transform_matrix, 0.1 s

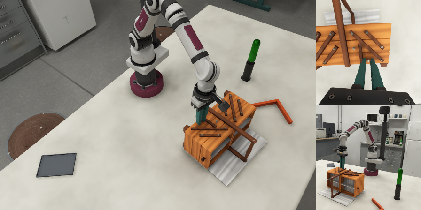R 397 -124 172, 0 0 -100, -26 -96 0, 12. Camera 645 -603 921, -44 45 -78, 77 64 -6
matrix: 0.964 -0.265 0.003 0.397 -0.265 -0.964 -0.005 -0.124 0.004 0.004 -1.000 0.172; gripper: 0.012

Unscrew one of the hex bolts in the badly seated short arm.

matrix: 0.964 -0.265 0.003 0.397 -0.264 -0.964 -0.005 -0.124 0.004 0.004 -1.000 0.172; gripper: 0.006
